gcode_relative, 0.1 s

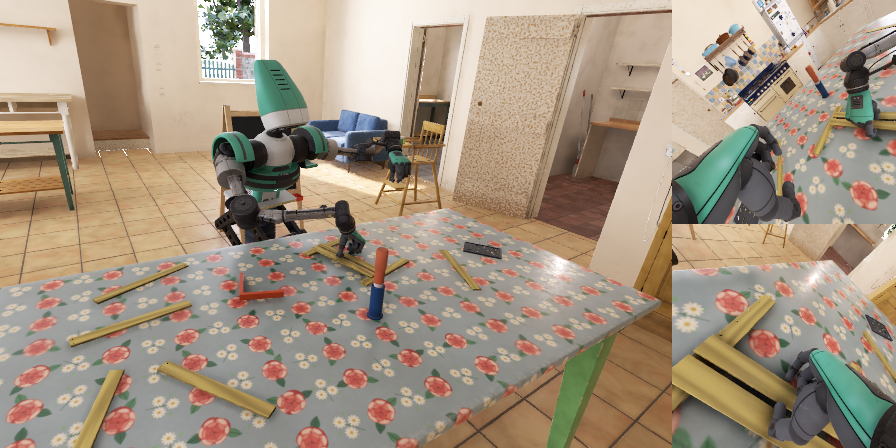R 546 -32 767, -5 -17 -99, -2 99 -16, 19, tips 17 23 107, 17 70 108, 6 44 64, -10 42 57, -21 41 51. L 550 241 1008, 21 -15 -97, -79 55 -26, 24, tips 17 -19 106, 17 -74 107, 6 -43 74, -10 -40 66, -21 -39 59. Base. Camera 1353 -1014 1424, -61 69 -38, 73 68 6

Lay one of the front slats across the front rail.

T1 G91 G1 X0.0 Y0.0 Z0.0 A0.0 B0.0 C0.0 S24.7
T1 M100 (middle) 0.0 0.6 1.0
T1 M100 (ring) 0.0 -1.1 3.6
T1 M100 (little) -0.8 0.5 2.4
T2 G91 G1 X0.0 Y0.0 Z0.0 A0.0 B0.0 C0.0 S24.1
